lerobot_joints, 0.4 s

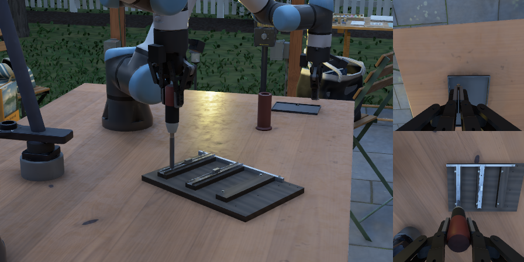R joints 47 5 106 113 90 -13, 307 44 962, 1 2 -100, 87 -50 0, 31. L joints -43 26 103 129 90 133, 584 727 816, 0 0 -100, -7 -100 0, 2. Camera 687 -1263 1324, -23 92 -31, 97 24 0
{"right_j1.pos": 47.0, "right_j2.pos": 5.4, "right_j3.pos": 106.4, "right_j4.pos": 112.8, "right_j5.pos": 89.7, "right_j6.pos": -13.2, "right_grip.pos": 37, "left_j1.pos": -43.1, "left_j2.pos": 26.5, "left_j3.pos": 102.6, "left_j4.pos": 129.1, "left_j5.pos": 89.9, "left_j6.pos": 132.9, "left_grip.pos": 2}

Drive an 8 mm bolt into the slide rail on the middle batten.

{"right_j1.pos": 47.1, "right_j2.pos": 5.7, "right_j3.pos": 107.4, "right_j4.pos": 114.2, "right_j5.pos": 90.0, "right_j6.pos": -13.2, "right_grip.pos": 12, "left_j1.pos": -38.9, "left_j2.pos": 20.8, "left_j3.pos": 106.3, "left_j4.pos": 124.2, "left_j5.pos": 89.4, "left_j6.pos": 123.7, "left_grip.pos": 0}
